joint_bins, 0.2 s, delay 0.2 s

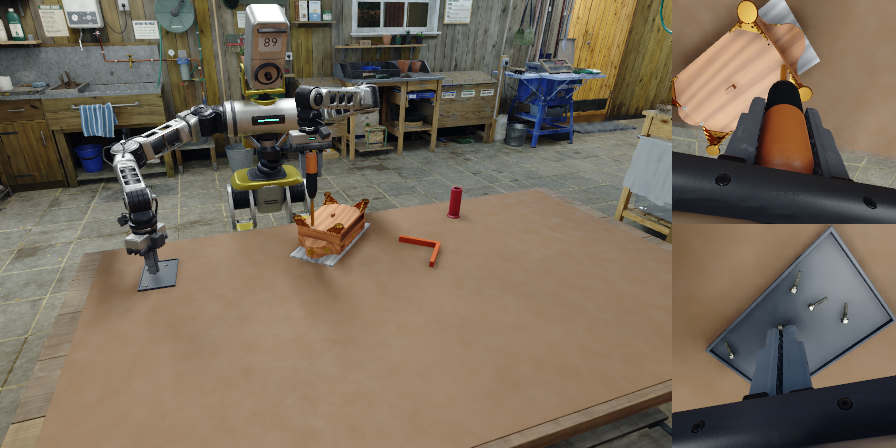R joints 69 55 -76 70 -100 82 136, 508 -404 786, 0 0 -100, -85 52 0, 2. L joints 108 16 -93 71 -74 97 56, 504 60 1019, 0 0 -100, 0 -100 0, 33. Torso joints 342. Base. Camera 1610 -195 1407, -86 25 -44, 29 96 0

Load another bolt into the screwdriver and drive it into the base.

128 128 128 128 128 128 128 1 127 128 128 129 128 127 128 1 128 128 128 128
